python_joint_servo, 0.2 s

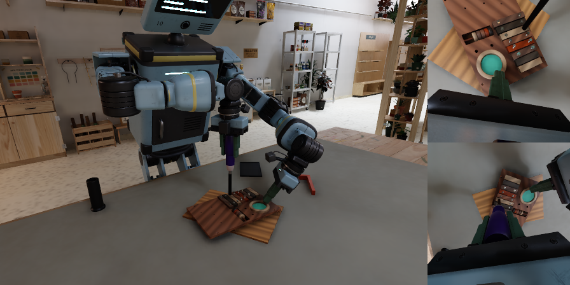R joints 105 14 -90 100 -95 89 -31, 424 3 190, -2 2 -100, 90 45 -1, 34. L joints 78 12 -63 50 86 -89 -101, 533 72 44, -34 -41 -84, -76 64 -1, 0. Torso joints 457. Base. Camera 1022 -445 472, -80 51 -31, 55 83 -3
right.servo_j([1.826, 0.245, -1.565, 1.739, -1.652, 1.551, -0.539])
right.gripper.move(0.034)
left.servo_j([1.368, 0.216, -1.091, 0.868, 1.505, -1.546, -1.759])
left.gripper.move(0.000)
torso.move(0.457)
base.move(0.000, 0.000, 0.000)

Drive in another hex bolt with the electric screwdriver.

right.servo_j([1.828, 0.245, -1.564, 1.735, -1.650, 1.552, -0.542])
right.gripper.move(0.020)
left.servo_j([1.363, 0.210, -1.099, 0.853, 1.496, -1.541, -1.762])
